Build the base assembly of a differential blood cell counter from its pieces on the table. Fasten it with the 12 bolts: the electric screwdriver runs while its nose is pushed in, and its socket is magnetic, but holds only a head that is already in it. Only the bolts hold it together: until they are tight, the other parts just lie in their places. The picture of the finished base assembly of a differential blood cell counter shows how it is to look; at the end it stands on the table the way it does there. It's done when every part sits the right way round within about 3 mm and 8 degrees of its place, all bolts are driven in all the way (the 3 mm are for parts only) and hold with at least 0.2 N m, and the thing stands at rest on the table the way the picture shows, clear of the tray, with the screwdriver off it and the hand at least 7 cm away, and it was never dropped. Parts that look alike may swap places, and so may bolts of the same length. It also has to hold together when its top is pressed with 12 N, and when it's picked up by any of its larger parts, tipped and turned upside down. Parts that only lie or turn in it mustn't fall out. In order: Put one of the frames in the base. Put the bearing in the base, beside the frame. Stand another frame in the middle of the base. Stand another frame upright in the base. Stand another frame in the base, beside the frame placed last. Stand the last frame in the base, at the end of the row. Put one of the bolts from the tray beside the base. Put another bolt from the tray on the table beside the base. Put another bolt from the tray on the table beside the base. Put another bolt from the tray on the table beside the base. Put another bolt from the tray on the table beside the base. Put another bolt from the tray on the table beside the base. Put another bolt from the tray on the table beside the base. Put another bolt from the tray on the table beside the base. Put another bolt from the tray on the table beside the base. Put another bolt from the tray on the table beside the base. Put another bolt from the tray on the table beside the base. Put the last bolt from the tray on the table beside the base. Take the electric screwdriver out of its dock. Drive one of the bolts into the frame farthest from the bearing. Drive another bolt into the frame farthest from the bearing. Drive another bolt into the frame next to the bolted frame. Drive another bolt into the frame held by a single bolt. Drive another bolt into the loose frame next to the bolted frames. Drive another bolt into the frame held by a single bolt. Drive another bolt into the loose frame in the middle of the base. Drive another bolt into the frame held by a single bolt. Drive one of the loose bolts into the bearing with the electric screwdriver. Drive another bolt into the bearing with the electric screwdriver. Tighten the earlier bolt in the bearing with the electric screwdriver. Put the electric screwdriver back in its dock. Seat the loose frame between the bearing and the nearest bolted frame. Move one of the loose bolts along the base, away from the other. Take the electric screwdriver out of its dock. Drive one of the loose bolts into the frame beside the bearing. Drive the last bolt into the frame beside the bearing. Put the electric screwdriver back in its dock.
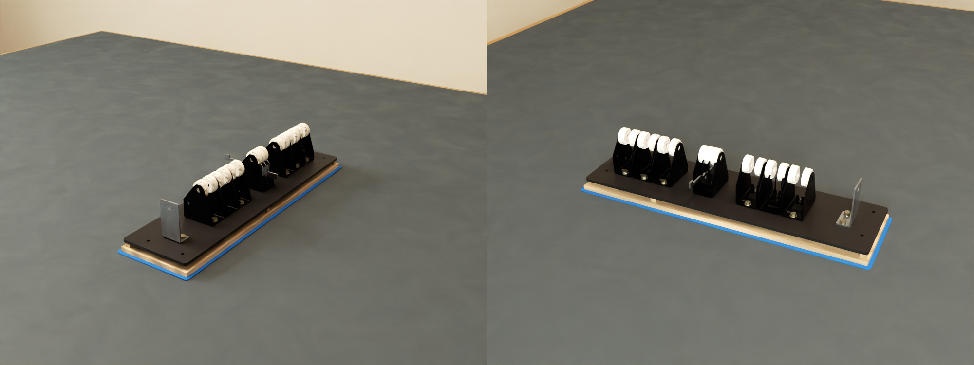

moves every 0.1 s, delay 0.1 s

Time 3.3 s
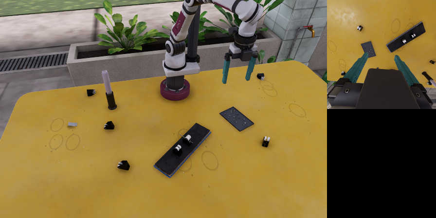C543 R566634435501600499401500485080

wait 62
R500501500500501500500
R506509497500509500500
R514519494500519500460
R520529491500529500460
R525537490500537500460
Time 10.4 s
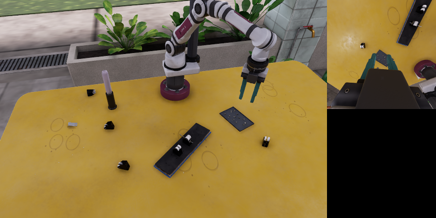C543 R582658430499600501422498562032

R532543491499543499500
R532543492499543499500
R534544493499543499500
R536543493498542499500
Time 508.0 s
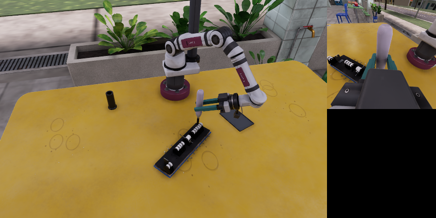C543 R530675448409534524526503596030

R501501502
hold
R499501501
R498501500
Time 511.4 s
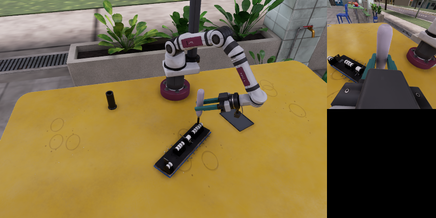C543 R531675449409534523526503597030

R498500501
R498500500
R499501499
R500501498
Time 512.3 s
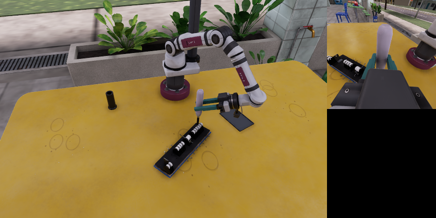C543 R530676449409534524526502597030

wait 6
R500497500
R499490500
R499480500
R499471500
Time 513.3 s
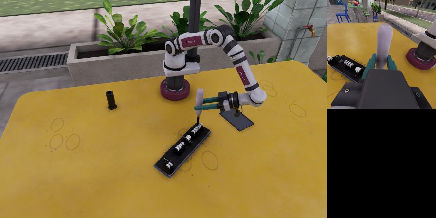C543 R530674449409535523526503597030

R499475500
R498489501
R498503502
R500513501
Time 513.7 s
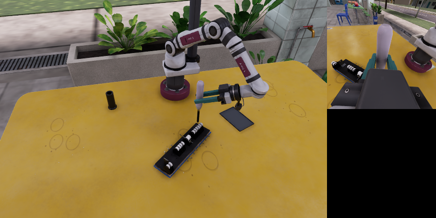C543 R529665449409535523526503597030

R501516499
R501515499
R501512499
R501508499
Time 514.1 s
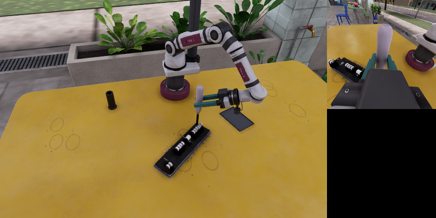C543 R530671449409534524526503597030

R500505499
hold
hold
hold
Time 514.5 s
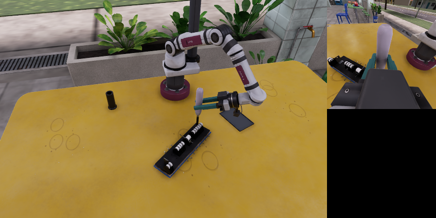C543 R530674448409535524526503597030

hold
hold
hold
hold
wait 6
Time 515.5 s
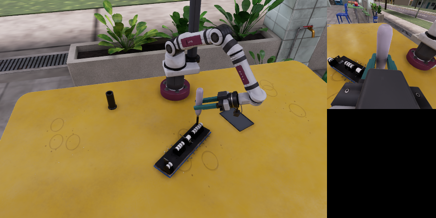C543 R530674448409535524526503597030

hold
hold
hold
hold
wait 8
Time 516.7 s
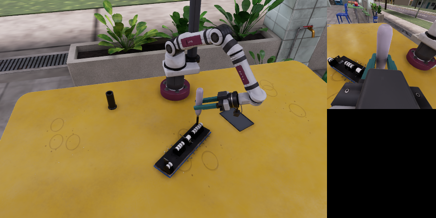C543 R530674448409535524526503597030

hold
hold
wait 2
R501501500
R502503499
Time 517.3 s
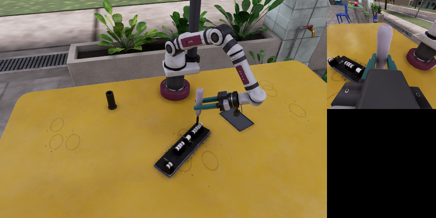C543 R530674448409535524526503597030

R502503499
hold
R500501501
hold
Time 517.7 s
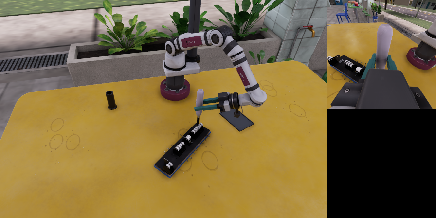C543 R530675448409535524526503597030

hold
R500500500
R500501500
hold
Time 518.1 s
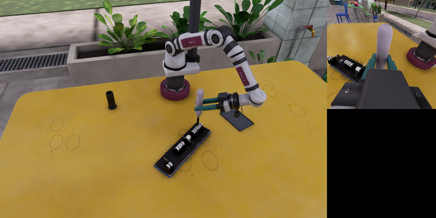C543 R530675448409535524526503597030

R499501500
hold
hold
R500501500
hold
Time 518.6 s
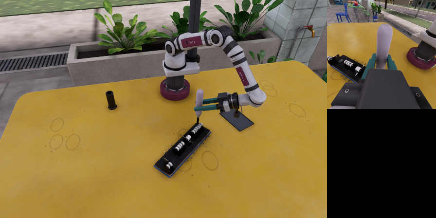C543 R530675448409535524526503597030

hold
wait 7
R500500499
R501500499
R502500500
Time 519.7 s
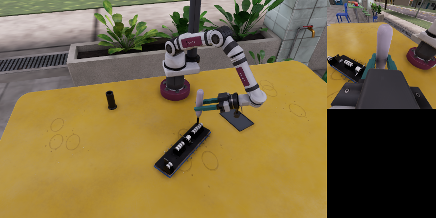C543 R530675448409534524526502597030

R501501501
hold
R499501501
hold
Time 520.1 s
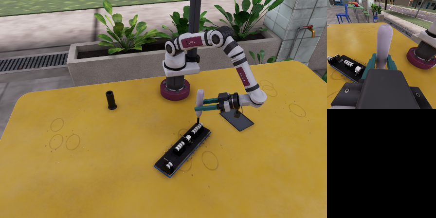C543 R530675449409534523526503597030

R498500500
hold
R499500499
R500500498
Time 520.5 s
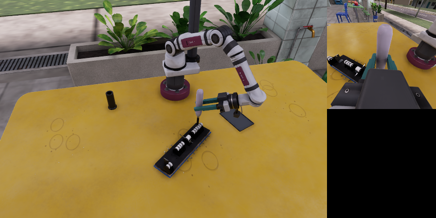C543 R530675448409535524526502597030

hold
R501501499
R502501500
hold
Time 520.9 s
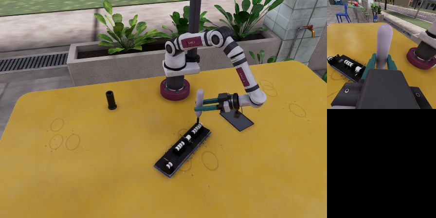C543 R530675448409534524526502597030

hold
R500501500
hold
R500501499
hold
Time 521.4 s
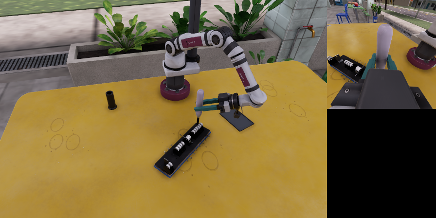C543 R530676448409534524526503597030

R500501500
hold
hold
hold
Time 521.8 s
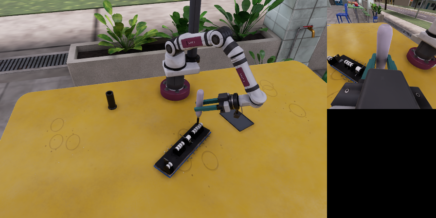C543 R530676448409534524526502597030

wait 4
R501499500
hold
R500500501
hold
R499500501
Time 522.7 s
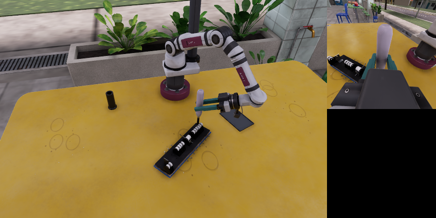C543 R530675448409534523526503597030

hold
R499500500
R499501499
hold
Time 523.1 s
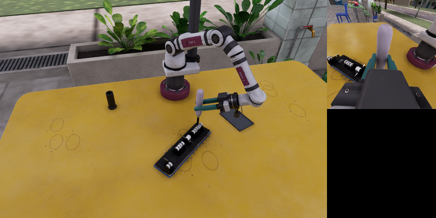C543 R530675449409535524526503597030

R499500498
R500500498
R501501499
R502501499
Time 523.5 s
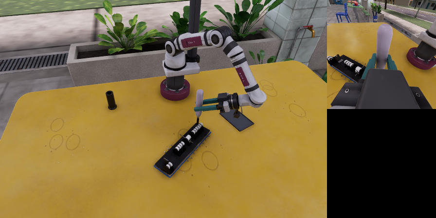C543 R530675448409534524526502597030

R502501500
R502501501
R501501502
R500501502
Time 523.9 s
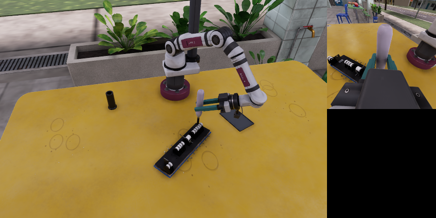C543 R531676448409534523526503597030

hold
R499501500
hold
R499501500
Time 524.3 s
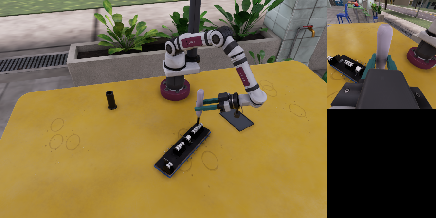C543 R530676448409534523526503597030

hold
hold
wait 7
R500500501
hold
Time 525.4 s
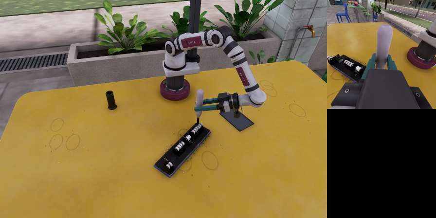C543 R530676448409535523526503597030

R499500501
hold
R498501500
R498500499
R498500498
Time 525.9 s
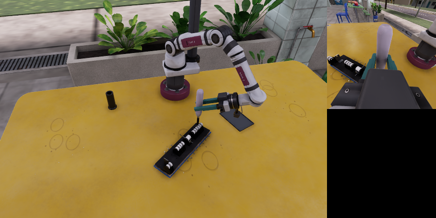C543 R530676448409535523526503597030

hold
R500501498
R501501498
hold
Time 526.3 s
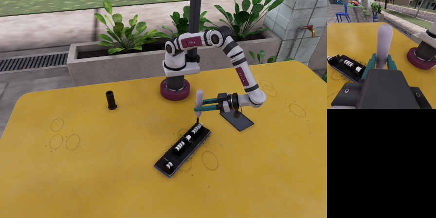C543 R530676448409535524526502597030

R502501499
R503501500
R503500501
R502501502
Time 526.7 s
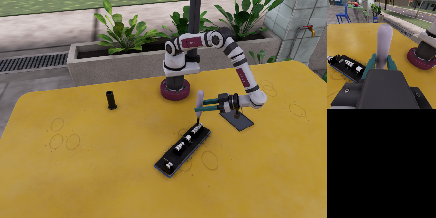C543 R531675448409534524526503597030

R501501503
R500501503
R499501503
R498501502
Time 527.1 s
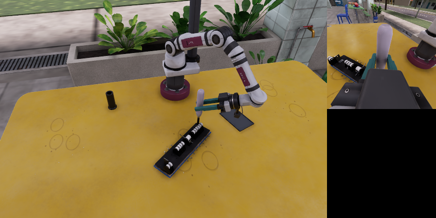C543 R531676449409534523526504597030

R497501501
R497500500
R497500499
R499501499
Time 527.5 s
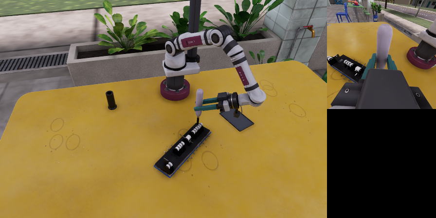C543 R530676449409535523526503597030

R501501499
hold
R500501499
hold
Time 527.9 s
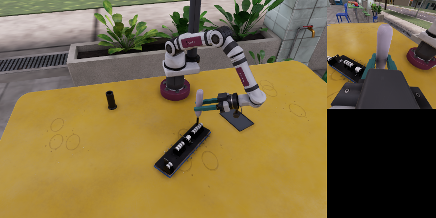C543 R530676448409534524526502597030

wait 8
R500498500
R500491501
R499481502
R500472501
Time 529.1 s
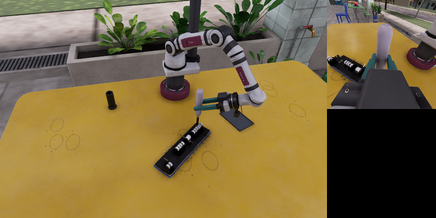C543 R530674449409535523526503597030

R500472501
R498486501
R498501501
R500512500
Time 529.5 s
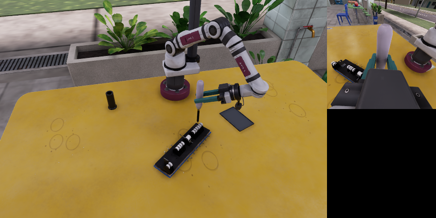C543 R529665449409535523526503597030

R501517499
R501516499
R500512500
R500508500
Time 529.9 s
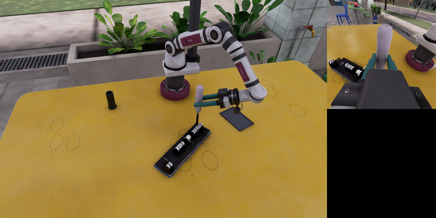C543 R529671449409534524526503597030

R501506500
hold
hold
hold
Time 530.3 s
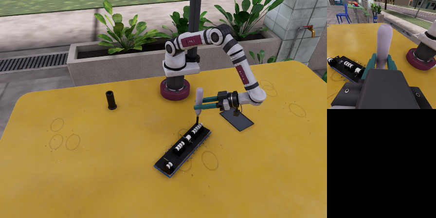C543 R530674449409534524526503597030

hold
hold
hold
hold
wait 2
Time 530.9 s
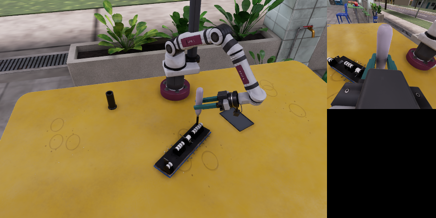C543 R530674449409535524526503597030

hold
hold
hold
hold
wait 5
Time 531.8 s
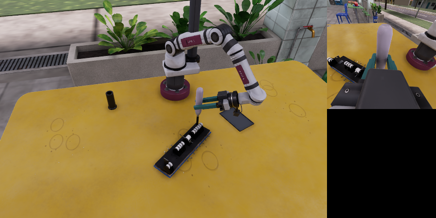C543 R530674449409535524526503597030

hold
hold
hold
hold
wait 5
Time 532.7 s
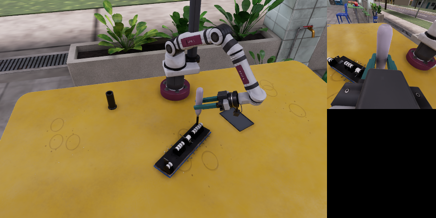C543 R530674449409535524526503597030

hold
hold
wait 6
R500500499
R501502499
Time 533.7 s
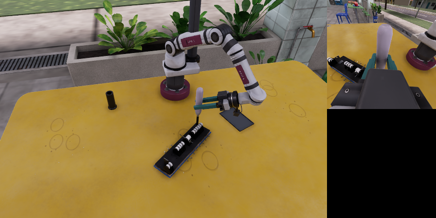C543 R530674449409535524526503597030

R502503499
R502502499
R501501499
hold
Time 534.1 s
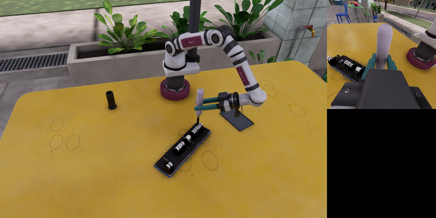C543 R530675448409535524526503597030

R500500500
hold
R500501500
hold
hold
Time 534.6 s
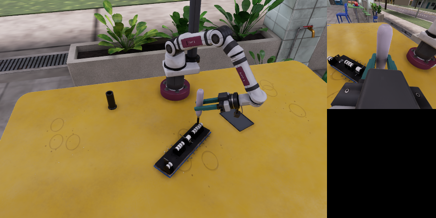C543 R530675448409535524526503597030

R500500500
hold
R500500500
hold
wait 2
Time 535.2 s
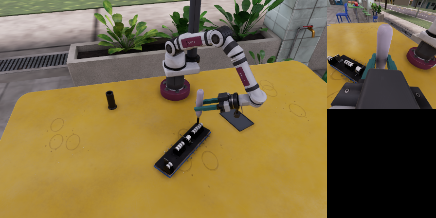C543 R530675448409535524526503597030

hold
hold
hold
hold
hold
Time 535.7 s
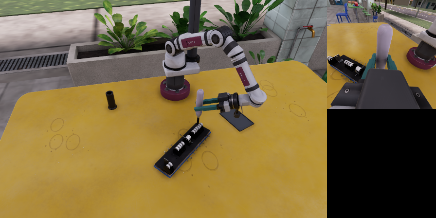C543 R530675448409535524526503597030

hold
R500500501
hold
R500500501
R499500501
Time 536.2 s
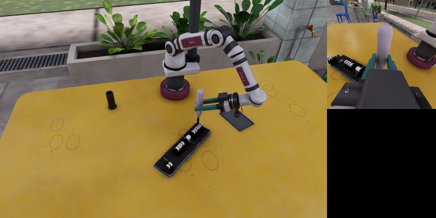C543 R530675449409535523526503597030

R499500500
R499500499
hold
R500500499
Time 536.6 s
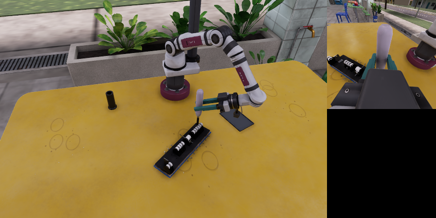C543 R530675448409535524526502597030

R501500499
R502500499
R502500500
R501500501
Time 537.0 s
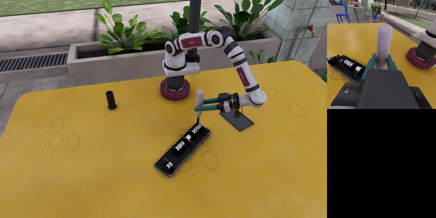C543 R530675448409534524526502597030

R500500502
R500499502
R499499502
hold
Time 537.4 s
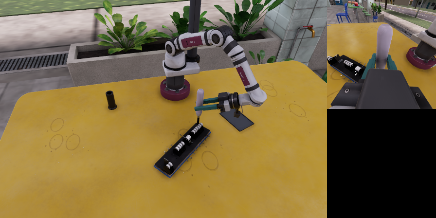C543 R530675449409535523526503597030

R499500499
R500501498
hold
hold
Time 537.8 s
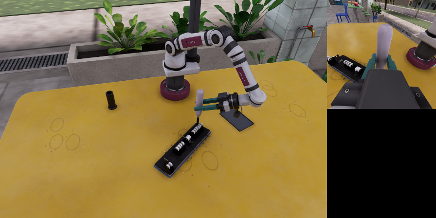C543 R530675449409534524526502597030

hold
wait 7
R500500499
R500499499
R500499499
